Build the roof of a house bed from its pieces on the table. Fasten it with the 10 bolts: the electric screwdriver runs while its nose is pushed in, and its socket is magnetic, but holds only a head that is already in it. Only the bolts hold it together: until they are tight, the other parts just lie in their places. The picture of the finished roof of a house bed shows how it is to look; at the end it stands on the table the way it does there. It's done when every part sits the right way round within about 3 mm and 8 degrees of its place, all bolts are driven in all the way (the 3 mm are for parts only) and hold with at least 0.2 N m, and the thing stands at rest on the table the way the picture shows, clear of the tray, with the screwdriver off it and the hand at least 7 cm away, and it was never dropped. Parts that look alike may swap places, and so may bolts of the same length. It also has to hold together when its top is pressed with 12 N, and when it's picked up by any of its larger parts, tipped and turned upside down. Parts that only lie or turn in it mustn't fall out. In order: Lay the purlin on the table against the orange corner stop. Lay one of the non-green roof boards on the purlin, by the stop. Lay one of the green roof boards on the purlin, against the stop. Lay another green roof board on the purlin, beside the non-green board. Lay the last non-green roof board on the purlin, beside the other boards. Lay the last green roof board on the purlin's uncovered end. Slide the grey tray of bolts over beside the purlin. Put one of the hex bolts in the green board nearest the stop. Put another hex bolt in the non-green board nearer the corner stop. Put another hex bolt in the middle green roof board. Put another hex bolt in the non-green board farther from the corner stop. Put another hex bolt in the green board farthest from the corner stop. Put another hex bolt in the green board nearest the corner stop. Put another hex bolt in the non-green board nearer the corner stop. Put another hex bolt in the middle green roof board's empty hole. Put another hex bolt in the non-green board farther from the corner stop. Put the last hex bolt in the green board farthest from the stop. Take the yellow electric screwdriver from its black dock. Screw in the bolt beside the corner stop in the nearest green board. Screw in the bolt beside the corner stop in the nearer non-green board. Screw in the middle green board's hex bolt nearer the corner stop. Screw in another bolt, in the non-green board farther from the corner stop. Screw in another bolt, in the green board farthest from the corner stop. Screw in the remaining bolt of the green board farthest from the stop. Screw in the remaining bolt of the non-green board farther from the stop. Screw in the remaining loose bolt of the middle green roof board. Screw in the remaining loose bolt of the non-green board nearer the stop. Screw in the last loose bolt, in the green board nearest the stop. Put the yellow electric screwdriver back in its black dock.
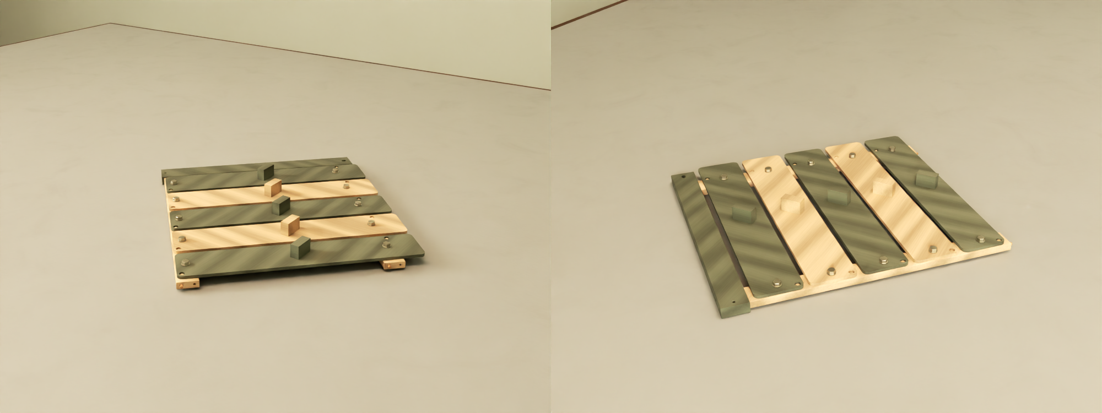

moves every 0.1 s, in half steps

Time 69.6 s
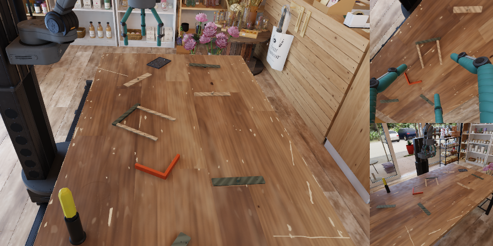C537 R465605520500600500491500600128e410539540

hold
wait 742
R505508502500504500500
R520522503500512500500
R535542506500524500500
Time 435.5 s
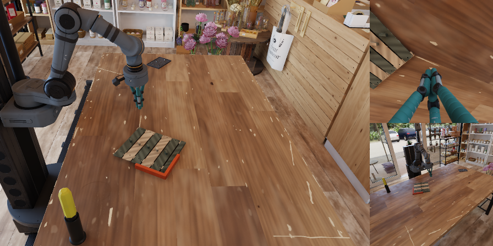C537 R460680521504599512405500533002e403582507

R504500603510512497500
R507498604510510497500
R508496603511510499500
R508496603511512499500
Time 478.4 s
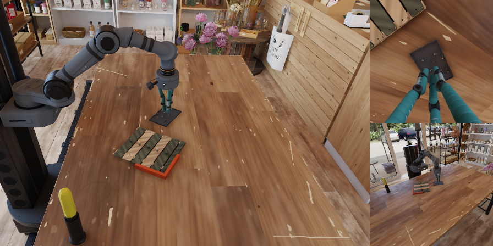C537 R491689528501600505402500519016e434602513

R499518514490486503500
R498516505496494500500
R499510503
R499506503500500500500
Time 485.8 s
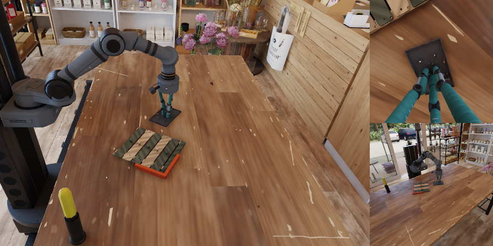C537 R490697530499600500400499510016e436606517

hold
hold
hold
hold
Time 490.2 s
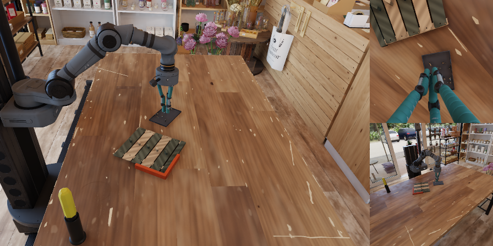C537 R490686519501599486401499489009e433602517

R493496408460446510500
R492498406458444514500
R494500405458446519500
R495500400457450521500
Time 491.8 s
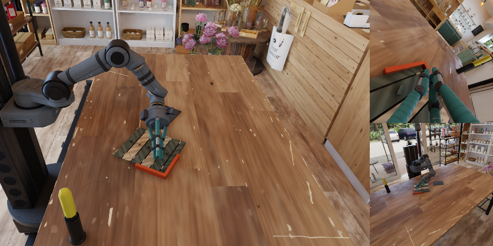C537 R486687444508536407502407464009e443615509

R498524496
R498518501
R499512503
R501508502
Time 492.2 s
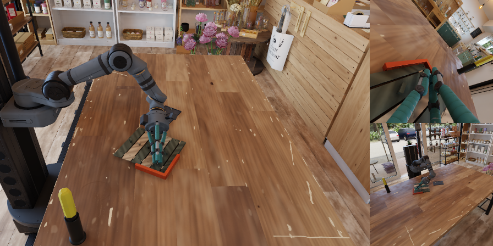C537 R485692444509535407503406465009e444618509

R501506502
hold
R500502500
R500502500
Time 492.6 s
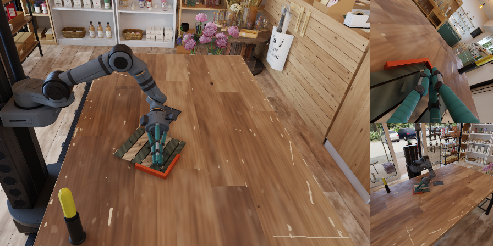C537 R486692444509535407503406465009e445619509

hold
hold
hold
hold
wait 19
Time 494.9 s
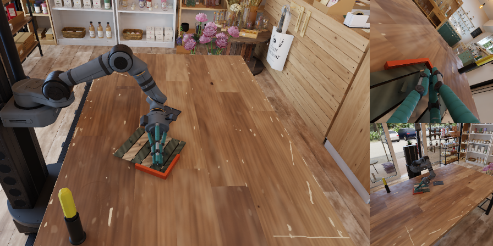C537 R486693444509535407503406465009e445619509

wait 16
R500502500
R501504502
R501504502
R500504500
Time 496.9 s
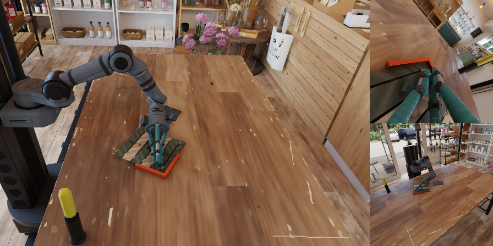C537 R486693444509535407503406465009e445620509

R500504500
R500504500
hold
R500504500
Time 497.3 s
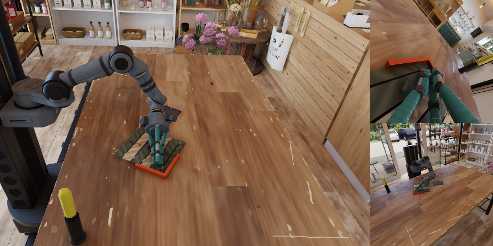C537 R486694444509535407503406465009e445620509

hold
hold
hold
R500500500500500500506
hold
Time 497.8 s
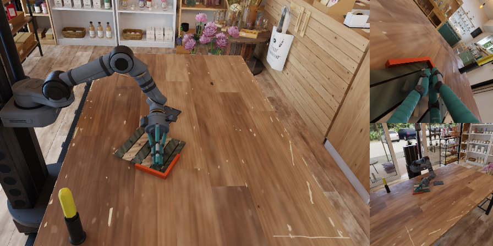C537 R486694444509535407503406465010e445620509

hold
hold
hold
hold
R499500498
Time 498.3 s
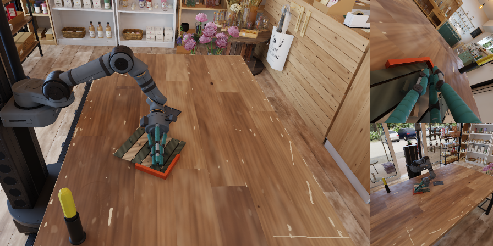C537 R486694444509535407503406466015e445620509

R499498498
hold
R500500500
hold
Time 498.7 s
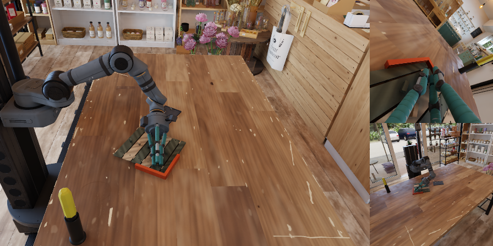C537 R485694444509535407503406465015e445620509

hold
hold
hold
hold
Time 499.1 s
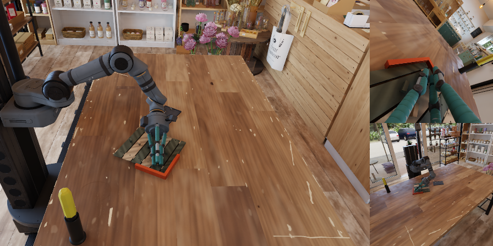C537 R486694444509535407503406465015e445620509

hold
hold
hold
hold
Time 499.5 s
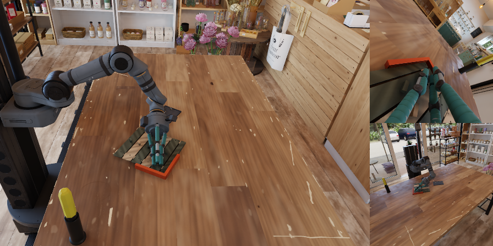C537 R486694444509535407503406465015e445620509

hold
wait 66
R500496500
R500482500
R499468503502502499500
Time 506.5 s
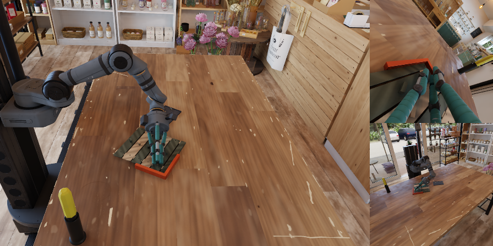C537 R486691444509535407503406465015e445619509

R500454509503504494500
R501452518507506484500
R502472533517516465500
R503492544526524452500
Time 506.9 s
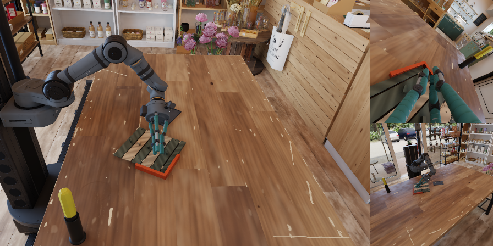C537 R486683450508543410481412456015e440611510

R505502547528528448500e479480503
R504502548527532446500
R501504547528536448500
R501506552529536450500
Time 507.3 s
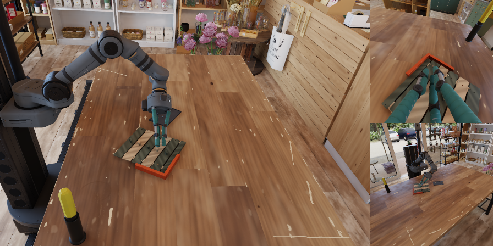C537 R486684461507558419438439451015e436606511

R501504552529538452500
R500502550530542454500
R503502551531544456500
R504502553530544459500
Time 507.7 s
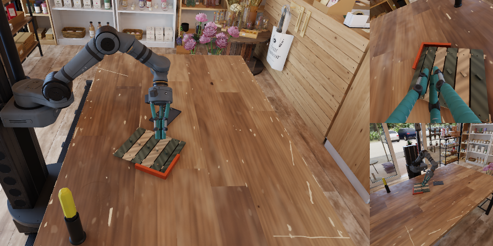C537 R487685473506573432409477467015e432603512

R504500553528548460500
R504500553527550462500
R503502551527550467500
R501504552527552467500
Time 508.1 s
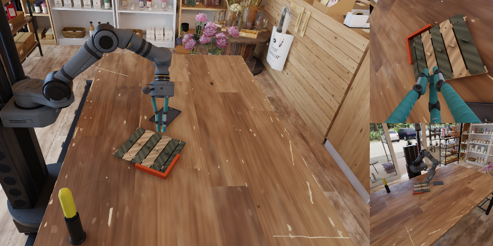C537 R487685484505584446400508503015e431601512

R503504551528554468500
R503502551528556471500
R504502553528558476500
R503502555527558478500e501504493
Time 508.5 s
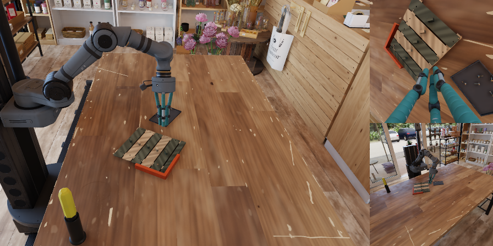C537 R488685496504593463415523548015e430600512

R503500555526558481500
R502500554527560483500
R504500553526562486500
R503500551526562488500
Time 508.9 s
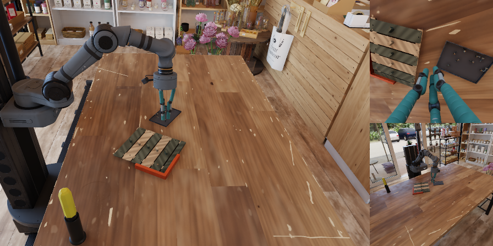C537 R489685509502598480450518585015e431601511

R502500549525562491500
R503502546524560494500
R503512542521552497500
R504522532518542499500
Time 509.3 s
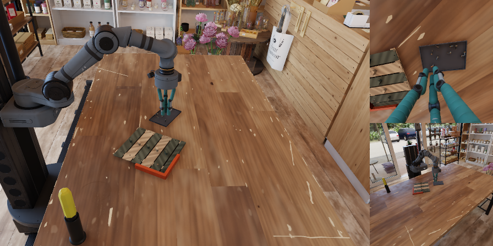C537 R489687519500600497492503600015e432602511

R502526520511526499500
R499524510504512500500
R498516505
R501510502
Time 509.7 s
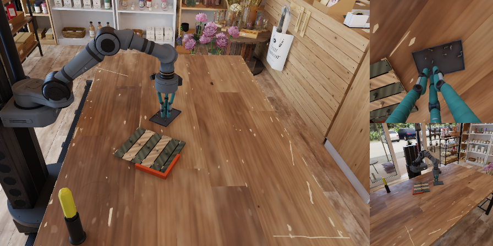C537 R489692521500600500501500600015e433603510

R500506500
R500504500
hold
R501502502
hold
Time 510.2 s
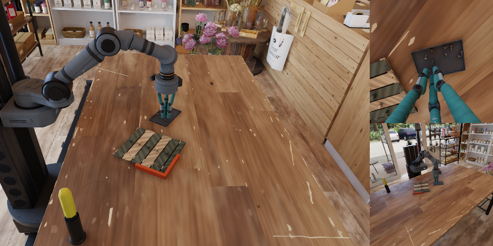C537 R490693521500600500501500600015e434603510

hold
hold
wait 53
R500506500500502500500
R500516500500506500500
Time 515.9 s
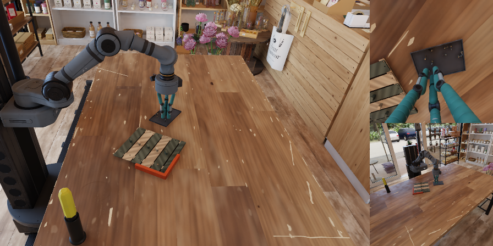C537 R489694521500600500502500600015e434604510

R502520499500506500500
R502516499500504500500
R500512500
hold
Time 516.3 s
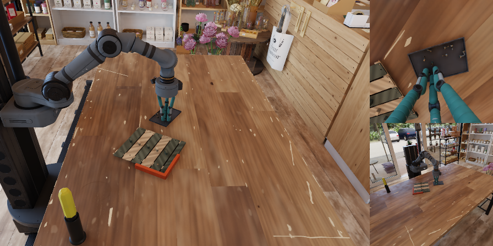C537 R490697521500600500504500600015e435605510

R500504500
R500502500
R498502501
R498502501
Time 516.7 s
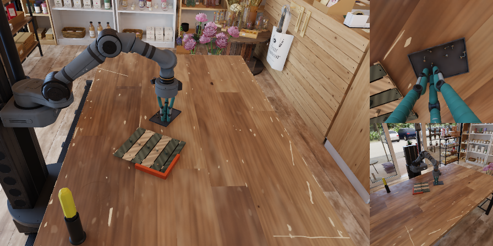C537 R489697521500600500504500600015e435605510

hold
hold
R500502500500500500492
hold
hold
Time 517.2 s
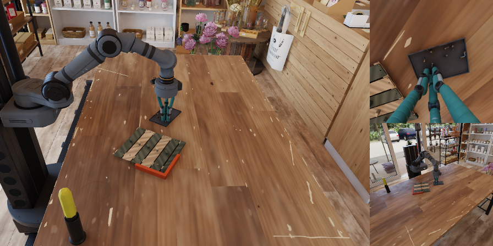C537 R489698521500600500504500600010e434605511

hold
hold
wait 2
R501500502
R501498502
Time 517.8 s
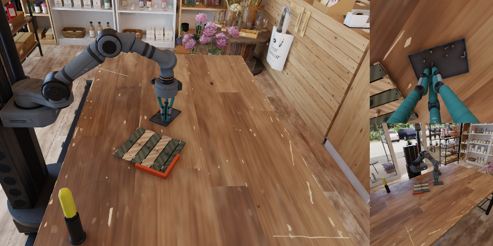C537 R489698521500600500504500600009e434605511

R502494499
R502490499
R502486499
R501486502
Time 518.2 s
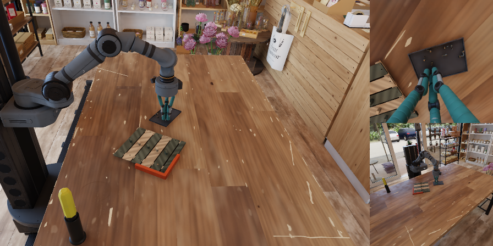C537 R490696521500600500504500600009e434604511

R499486503
R498486501
R499490498
R499494498
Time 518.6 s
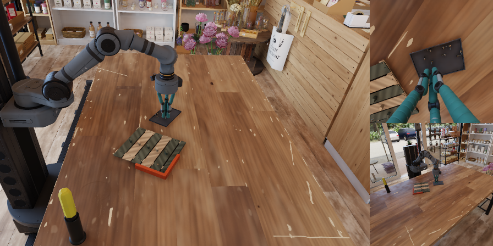C537 R490693521500600500504500600009e433603511

hold
hold
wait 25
R500498500
R500486500500498500500
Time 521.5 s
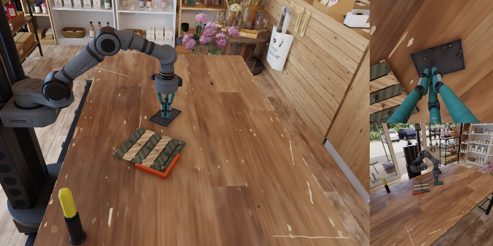C537 R489692521500600500504500600009e433603511

R498472496497492499500
R496470480489474501500
R493476463482452501500
R492486452477440504500
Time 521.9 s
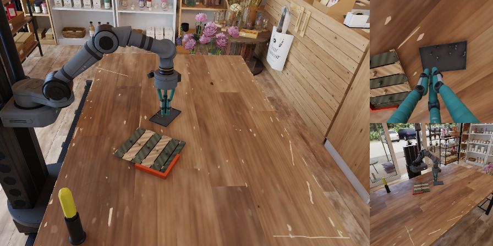C537 R489687517501600493484507598009e431601511

R490494448474436507500
R491500450474434512500
R492500448473434513500
R491498446472436515500
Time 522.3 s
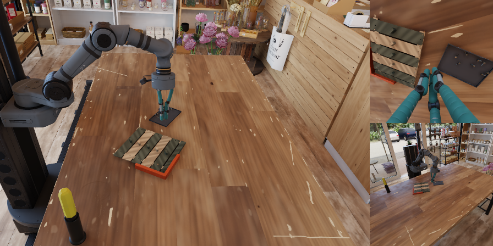C537 R487686505503597474438522575009e429599512

R490498448472438520500
R491500450472438524500
R493500449472438524500
R492498448472440527500
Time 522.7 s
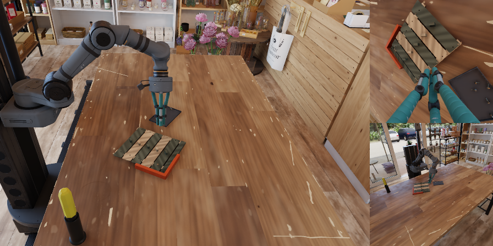C537 R485686494504590456407520531009e428598512

R490496448472444532500
R490498448471444534500e502508499
R489500447472446536500
R487500443471448539500
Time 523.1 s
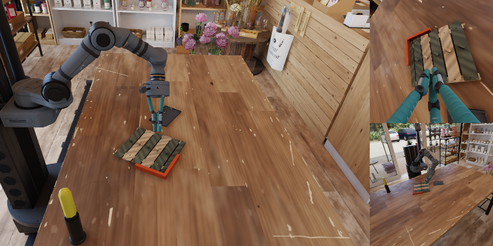C537 R482685482505580440401497487009e428599512

R489498447470448541500
R490496448471452543500
R490496448470454546500
R491496450471456548500
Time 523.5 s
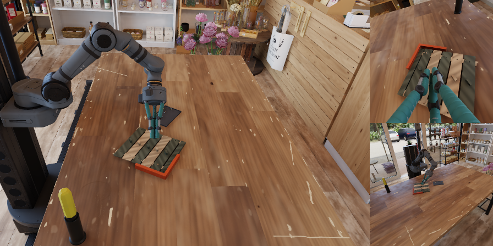C537 R480684470507567426420460456009e429600512

R492496452471458550500
R489496451469462551500
R488498449470464553500
R489498451471468555500
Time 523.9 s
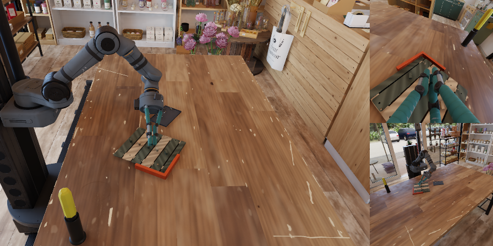C537 R478684459508552415458424450009e433603512

R490498453471470555500
R495510462476476547500
R494524469479484537500
R498530483486490521500
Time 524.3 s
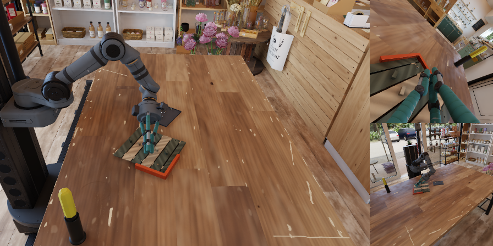C537 R476686450508537408498407462009e438610512

R499530494494496510500
R499524498
R500518500
R500510500
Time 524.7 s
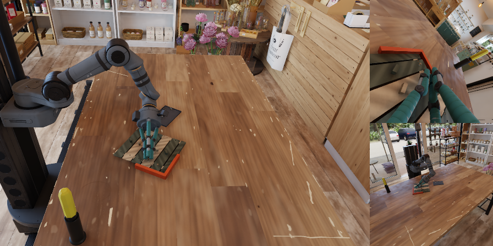C537 R476691449507535407503406465009e441615512

R500506500
R499504498
hold
hold
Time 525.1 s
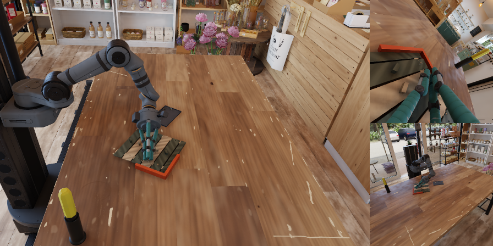C537 R476692448508535407503406465009e442615512

R498500501
hold
hold
hold
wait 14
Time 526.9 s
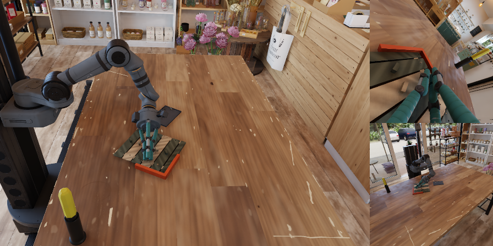C537 R476692449508535407503406465009e442615512

hold
hold
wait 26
R502502499
R502504499
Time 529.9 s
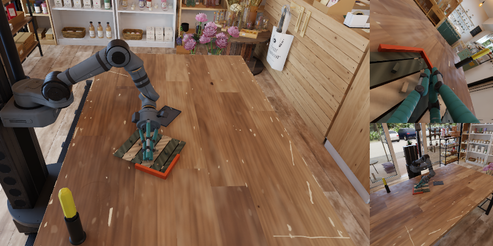C537 R476693448508535407503406465009e442615512

hold
R500502500
R499504498
hold
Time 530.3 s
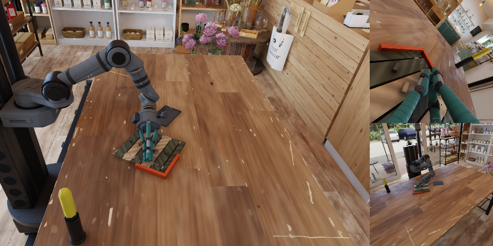C537 R476693448508535407503406465009e442616512

R500504500
R500506500
R501506502
hold
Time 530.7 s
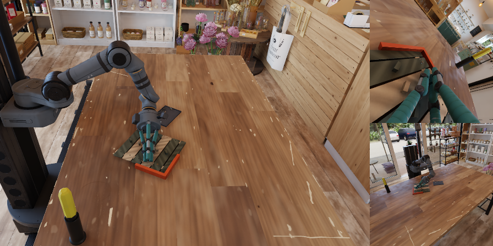C537 R476694448507535407503406465009e442617512

R498502501
hold
R500502500
R500500500
